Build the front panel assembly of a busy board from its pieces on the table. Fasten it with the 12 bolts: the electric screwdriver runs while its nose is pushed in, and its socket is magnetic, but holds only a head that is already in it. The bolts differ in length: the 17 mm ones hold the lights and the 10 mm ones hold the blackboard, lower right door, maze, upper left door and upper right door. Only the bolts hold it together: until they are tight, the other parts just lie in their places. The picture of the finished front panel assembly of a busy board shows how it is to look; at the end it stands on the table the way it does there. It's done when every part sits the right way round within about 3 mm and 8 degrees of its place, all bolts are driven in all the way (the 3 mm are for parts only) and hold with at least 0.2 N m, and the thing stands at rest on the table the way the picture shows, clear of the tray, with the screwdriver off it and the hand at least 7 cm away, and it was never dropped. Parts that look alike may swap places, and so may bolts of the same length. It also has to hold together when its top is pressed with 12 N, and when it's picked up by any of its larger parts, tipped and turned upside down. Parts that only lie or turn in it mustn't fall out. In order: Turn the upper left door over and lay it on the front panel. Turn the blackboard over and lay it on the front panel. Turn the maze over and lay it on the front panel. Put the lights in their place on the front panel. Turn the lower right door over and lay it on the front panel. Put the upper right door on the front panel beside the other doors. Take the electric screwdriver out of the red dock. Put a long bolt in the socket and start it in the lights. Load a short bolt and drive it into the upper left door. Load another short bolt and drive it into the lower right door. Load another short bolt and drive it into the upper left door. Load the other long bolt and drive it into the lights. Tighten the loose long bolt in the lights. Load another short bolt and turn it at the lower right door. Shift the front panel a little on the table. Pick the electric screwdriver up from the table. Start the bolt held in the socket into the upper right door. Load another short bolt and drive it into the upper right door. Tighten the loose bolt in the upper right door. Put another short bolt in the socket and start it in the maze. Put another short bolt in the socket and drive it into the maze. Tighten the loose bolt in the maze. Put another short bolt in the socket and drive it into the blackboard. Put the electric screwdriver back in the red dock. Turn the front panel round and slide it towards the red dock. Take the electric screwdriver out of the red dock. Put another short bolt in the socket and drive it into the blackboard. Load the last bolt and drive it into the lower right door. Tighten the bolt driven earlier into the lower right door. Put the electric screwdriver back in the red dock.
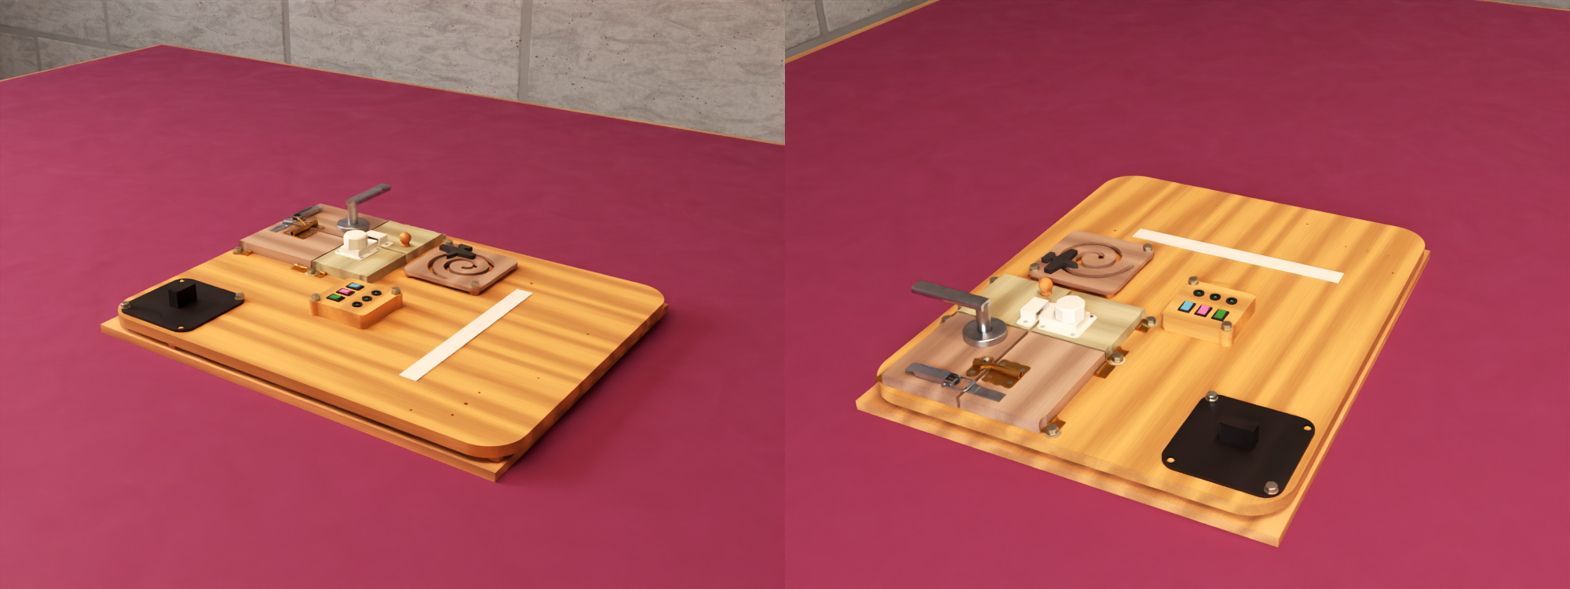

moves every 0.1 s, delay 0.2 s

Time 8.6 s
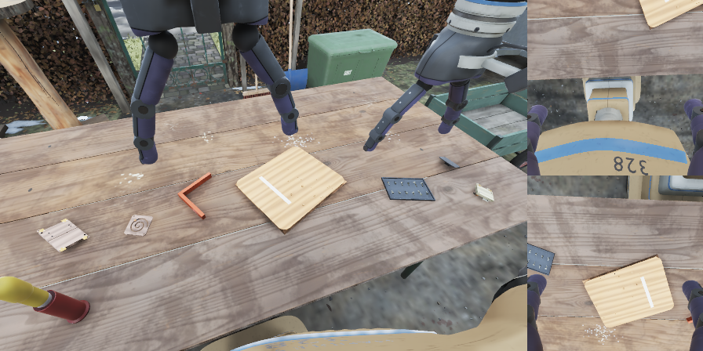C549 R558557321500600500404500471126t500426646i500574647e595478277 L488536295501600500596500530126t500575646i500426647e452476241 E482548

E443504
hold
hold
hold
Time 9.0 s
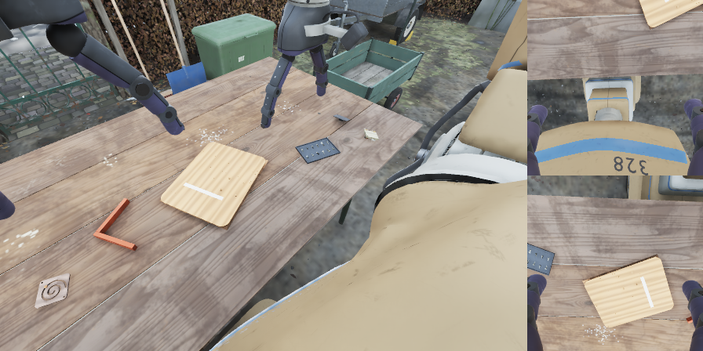C550 R511556339500600500427500432126t500426646i500574647e564477315 L460535284501600500573500569126t500575646i500426647e451476220 E456550

hold
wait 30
E510501
E534505
E568510
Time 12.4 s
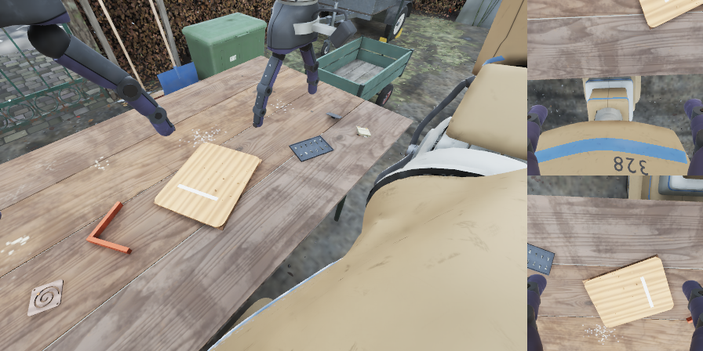C550 R509556339500600500428500430126t500426646i500574647e562477316 L459535284501600500571500570126t500575646i500426647e452476220 E455550

E600516
E621519
E625520
E609517
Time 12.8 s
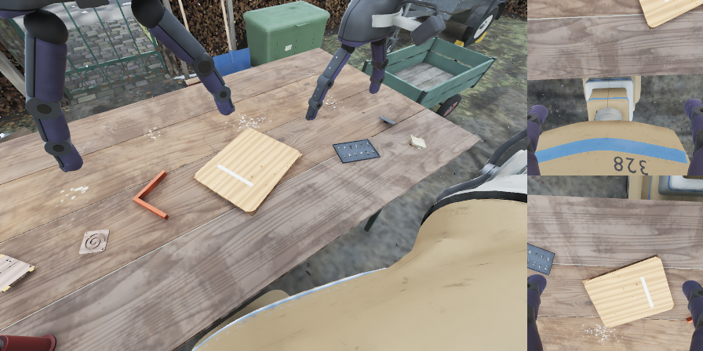C553 R540555332500600500411500454126t500426646i500574647e585476294 L477535293501600500589500546126t500575646i500426647e451475234 E472553

E579512
hold
hold
hold
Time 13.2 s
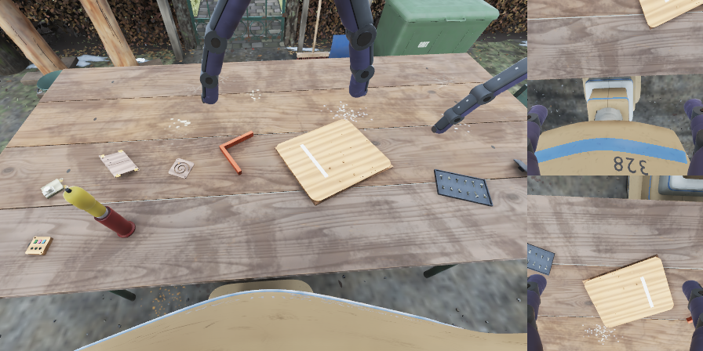C557 R580554304500600500400500497126t500426646i500574647e604475252 L506533297500600499600500503126t500575646i500426647e457474255 E498557

hold
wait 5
R501498499
R505498499502501501500
R511498500503503502500
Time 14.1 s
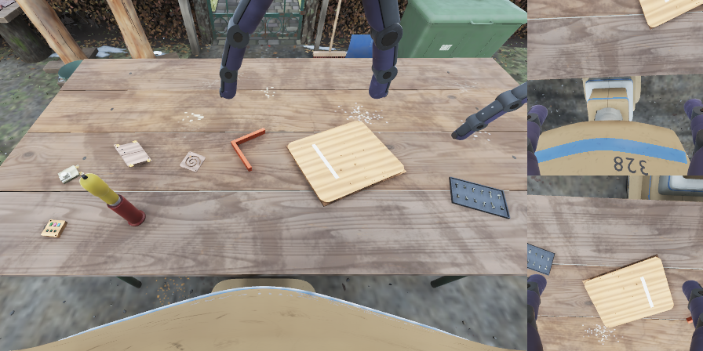C557 R583553301500600500400500501126t500426646i500574647e604475247 L508533297500600499600500499126t500575646i500426647e458473257 E500557

R517498500504505503500
R523498500505506504500e515508484
R527500498506506505500
R530504497507507506500e523516477
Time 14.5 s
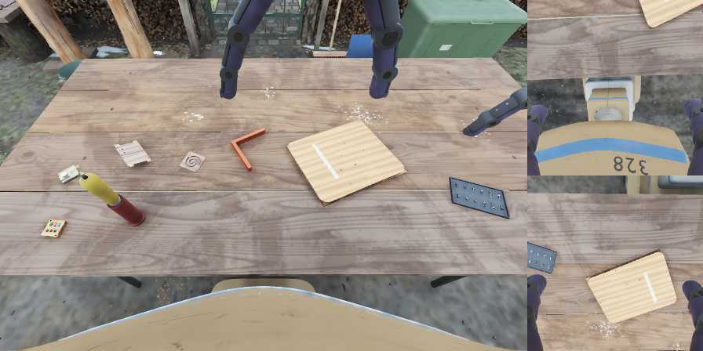C557 R587553301498600503400498504126t500426646i500574647e609477244 L508533297500600499600500499126t500575646i500426647e458473257 E500557

R532509496507507507500
R532514494507507508500e528527477
R529521493507506509500
R524529493506505510500
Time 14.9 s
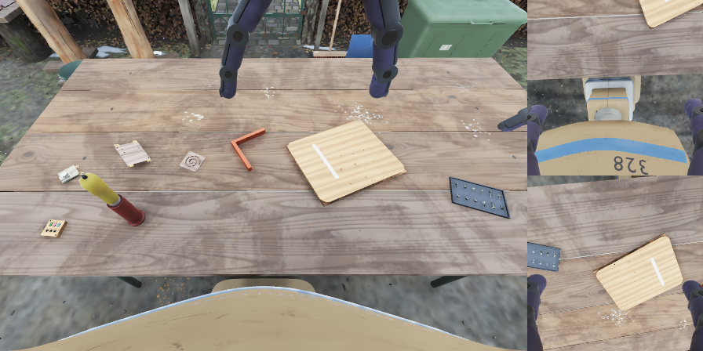C557 R601555301488598514402486514126t500426646i500574647e618484234 L508533297500600499600499499126t500575646i500426647e458473257 E500557

R516536495505502510500
R506543497504499510500
R495548500503496510500e521550500
R483549503503492510500e518553509
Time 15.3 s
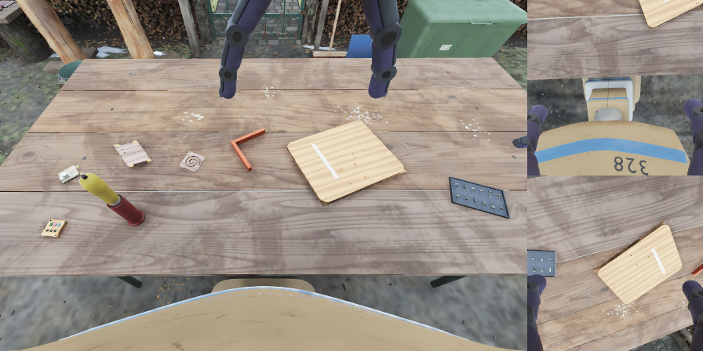C557 R610566299476594523406471519126t500426646i500574647e631501226 L508533297500600499600500499126t500575646i500426647e457473257 E500557

R471550505502488509500e514553518
R461547507502485506500e509549527
R454543507502482503500
R449539507502478501500
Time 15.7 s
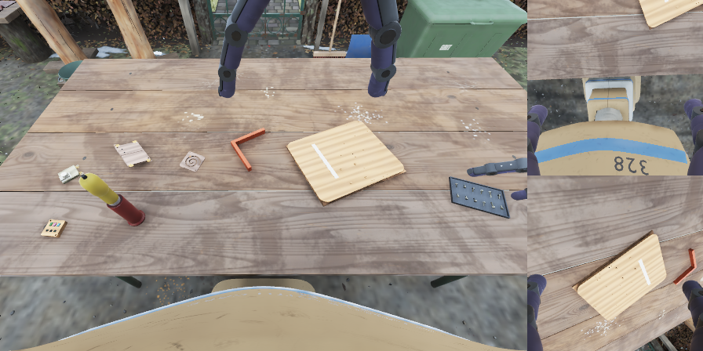C557 R604590301456587524412454505126t500426646i500574647e639523229 L508533297500600499600500499126t500575646i500426647e457473257 E500557

R451535505502476498500e493529546
R454528504504474495500e489517547 Le503502500
R461523503505473492500e486507547
R469520501505473490500e483502546
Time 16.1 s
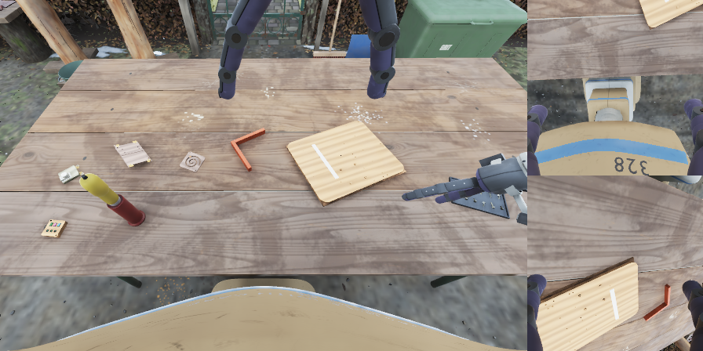C557 R586606303448585512415451481126t500426646i500574647e638541246 L508533297500600500600500499126t500575646i500426647e457473257 E500557

R477516501506474487500e480494545
R486514502506475486500e479489541
R495511503505477485500e479485535
R503507505506479484500e479483531 Le502501502
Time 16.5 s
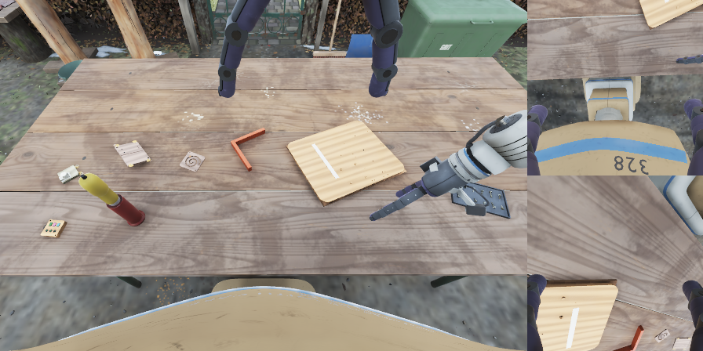C557 R571616305457590499425464444126t500426646i500574647e631541266 L508533297500600500600500499126t500575646i500426647e457473256 E500557

R508503506506482485500e480481525
R509500507505484486500e481481521 Le501493505
R511501506504487487500e483484517
R511498506503490489500
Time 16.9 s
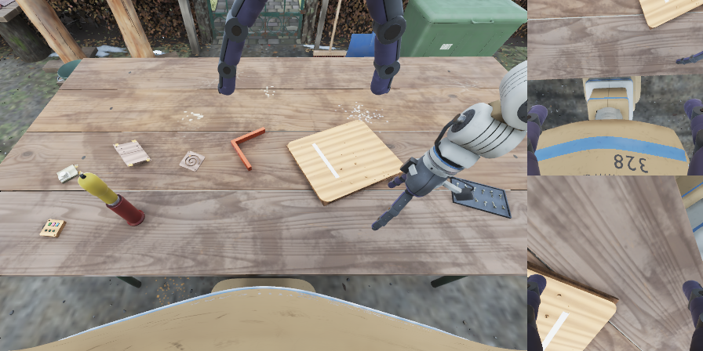C557 R571622307481598496445486418126t500426646i500574647e623534279 L508533297500600500600500499126t500575646i500426647e457473256 E500557

R509495506503493492500e490489508
R506497503502496495500
R502498501501498497500
hold
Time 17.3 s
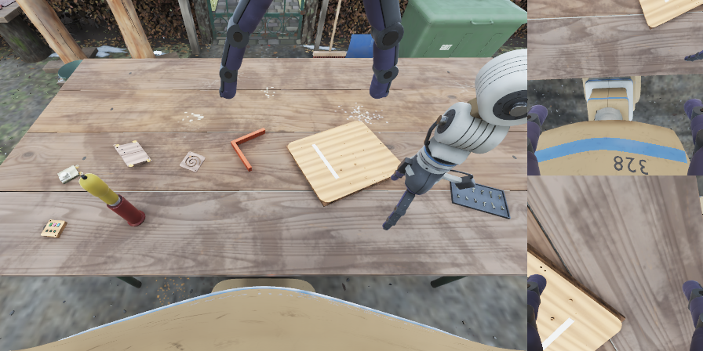C557 R576621310498600499458498409126t500426646i500574647e618528284 L508533296500600499600500499126t500575646i500426647e458473256 E500557

hold
hold
hold
hold
hold
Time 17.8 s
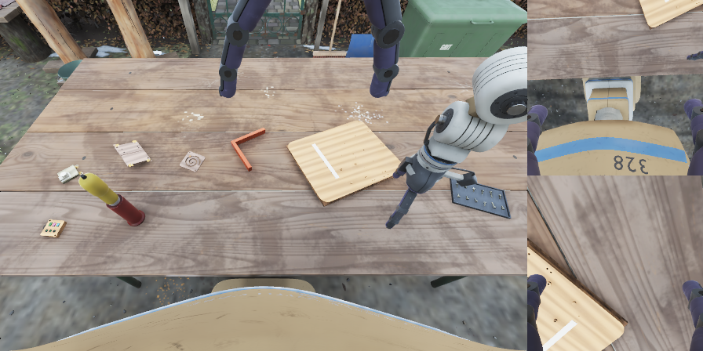C557 R577621311500600500459500409126t500426646i500574647e617527285 L508533296500600499600500499126t500575646i500426647e458473256 E500557

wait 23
B501496499
B502488498
B504479496
B505470495
B507461493
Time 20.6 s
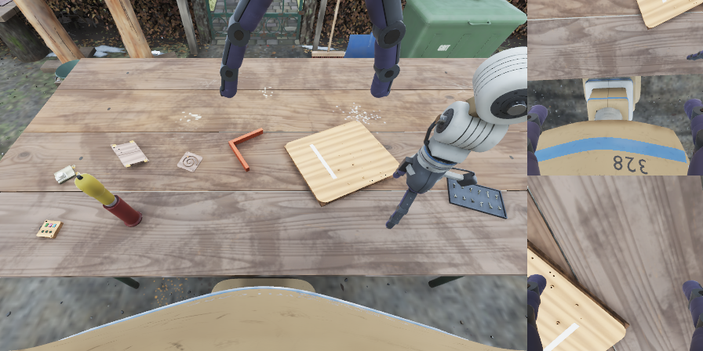C557 R578621311500600500459500409126t500426646i500574647e618527285 L508533297501600499600499499126t500575646i500426647e459473256 E500557

B508454492
B509447490
B510441489
B511437489
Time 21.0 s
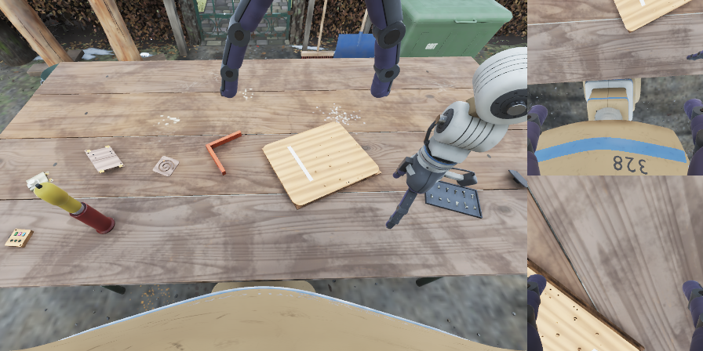C557 R578621311500600500459500409126t500426646i500574647e614527285 L508533297500600499600500499126t500575646i500426647e456474256 E500557

B511433488
B511431487
B512431487
B512433488
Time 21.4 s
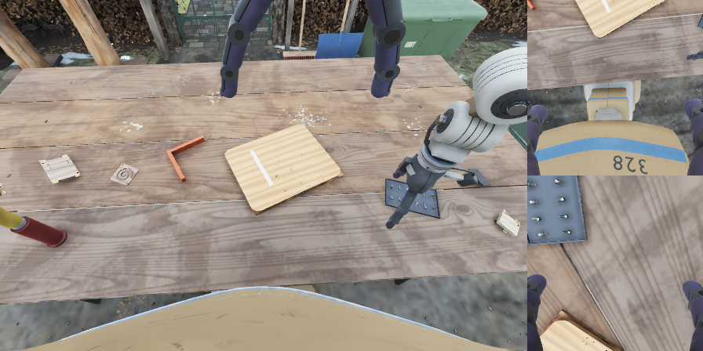C557 R578621311500600500459500409126t500426646i500574647e617527285 L508533296500600499600500499126t500575646i500426647e458473256 E500557

B511433488
B510438489
R499498498 B510443490
B509447490
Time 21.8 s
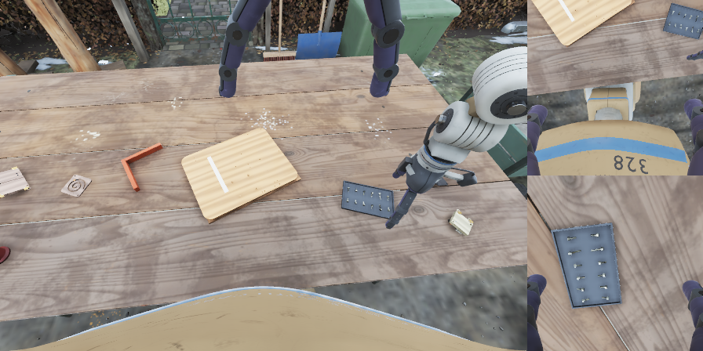C557 R577621311500600500459500409126t500426646i500574647e613527285 L508533296500600499600500499126t500575646i500426647e454473255 E500557

B508455491
B507462493
B505470495
B503480497
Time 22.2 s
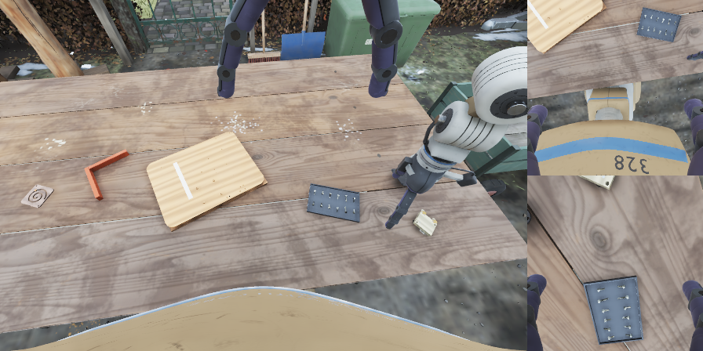C557 R577621311500600500459500409126t500426646i500574647e613527285 L508533296500600499600500499126t500575646i500426647e454473256 E500557

B502489498
hold
hold
hold
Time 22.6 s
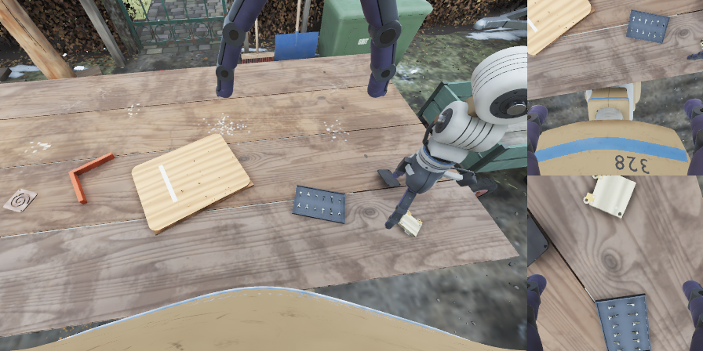C557 R576621311500600500459500409126t500426646i500574647e615527285 L507533296500600500600500499126t500575646i500426647e456473256 E500557

hold
hold
hold
hold
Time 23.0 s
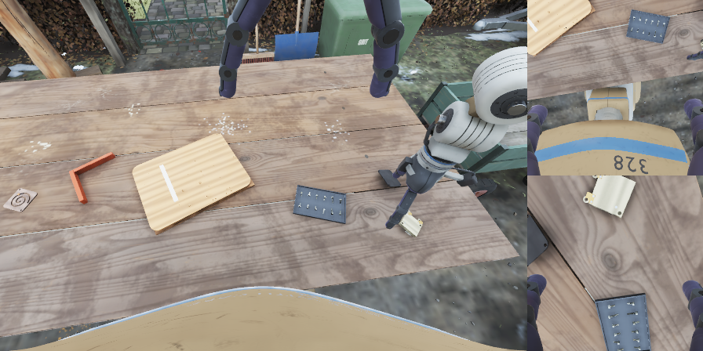C557 R577621311500600500459500409126t500426646i500574647e617527285 L508533296500600499600500499126t500575646i500426647e458473256 E500557

hold
hold
hold
hold
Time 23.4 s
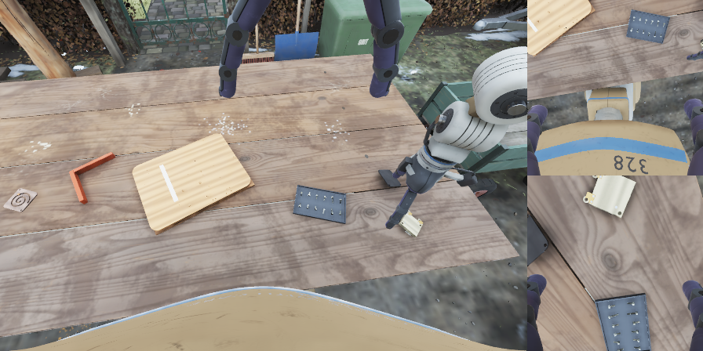C557 R577621311500600500459500409126t500426646i500574647e617527285 L508533296500600499600500499126t500575646i500426647e458473256 E500557

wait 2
R501499498500501500500t500501501i500498501 L497500499500499500500
R507500496500503500500t500507502i500490503 L492505500500495500500
R515501494500506500500t500514504i500478505 L485512501500490500500
R526503491500510500500t500525505i500461505 L476521502500484500500
R535505487500514500500t500524503i500462502 L468528503500479500500
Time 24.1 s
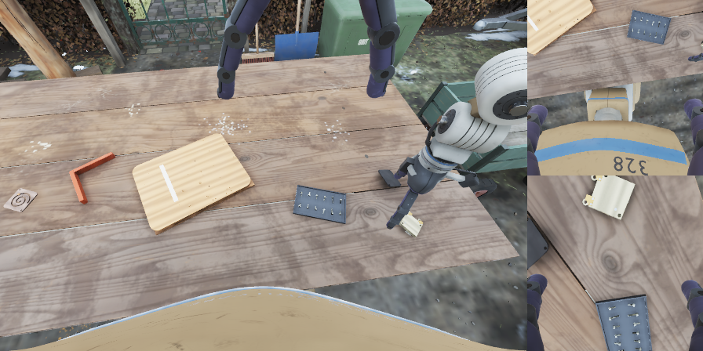C557 R579621310500600500457500410126t500427647i500571648e618527284 L507534297500600499600500502126t500575646i500426647e457473257 E500557

R541507485500516499500t500527500i500460496 L464531503500476500500
R544508485500517499500t500516497i500478494 L463532504501474500500
R543507485501517500500t500491495i500519495 L462534504501473500500
R536505487501515500500t500490496i500527498 L463533504500474501500
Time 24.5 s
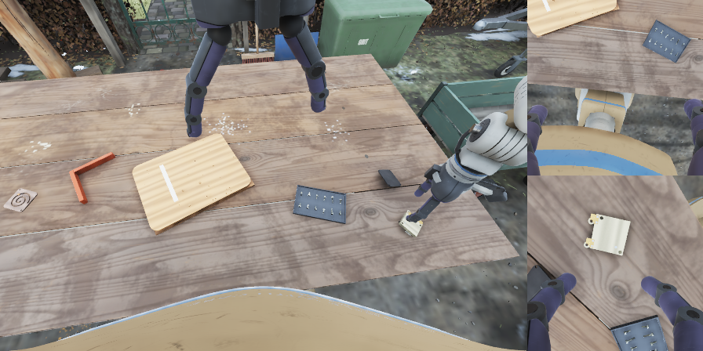C557 R593624306500600500441500419055t500457651i500528652e627530273 L495545299501600499595500531126t500575646i500426647e443473267 E500557

R526503490500510499500t500486497i500530499 L463533505500475501500
R516502493500506499500 L463534506500474500500
R506500497500503499500 L463534505500474500500
L463535505500474500500e474518515
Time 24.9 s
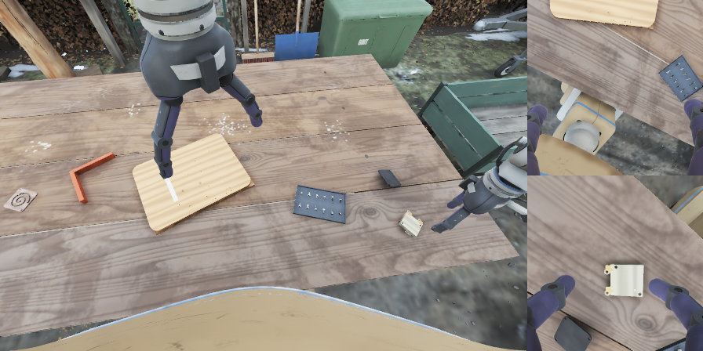C557 R609627301500600500425500434075t500452647i500544648e634533260 L479561302500600500575500566126t500575646i500426647e427478279 E500557

L464534505500474500500
L464533504500474501500
L462533504501474501500
L461534505501474500500
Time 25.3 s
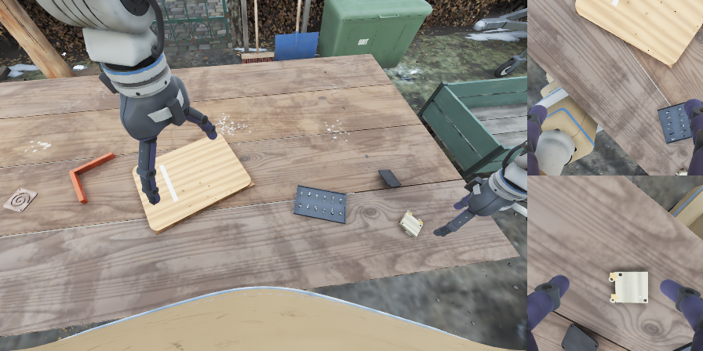C557 R611628300500600500423500436087t500448646i500552647e635534259 L464576305501600500544500590126t500575646i500426647e414486286 E500557

L463534505500475500500
L464534505500474500500
L463534505501474501500e477523503
L463533505501474501500
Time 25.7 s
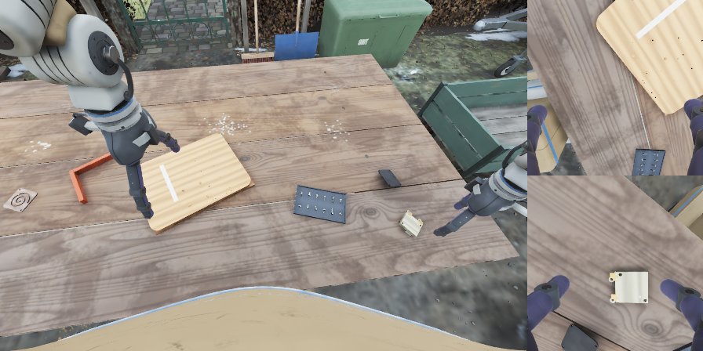C557 R611628300500600500423500436087t500448646i500552647e635534259 L448591308500600500507500600126t500575646i500426647e402497290 E500557

L463533505501474500500e472533500
L463533505501475500500
L463533505500475500500e472537495
L468528504501478500500
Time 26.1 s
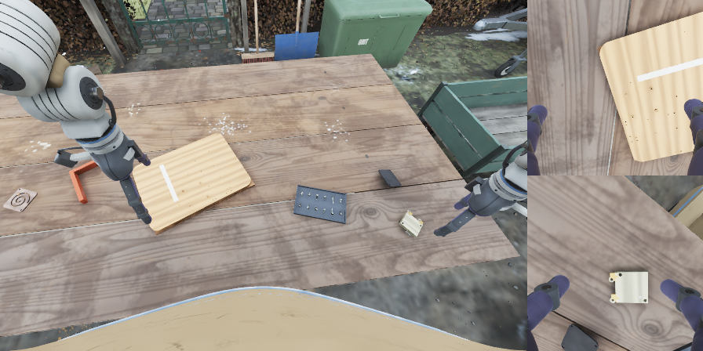C557 R611627300500600500423500436087t500448646i500552647e635534259 L435604310500600500473500596126t500575646i500426647e390508290 E500557

L476521502501483501500
L486513501501490501500
L494505501501495500500
L498500500
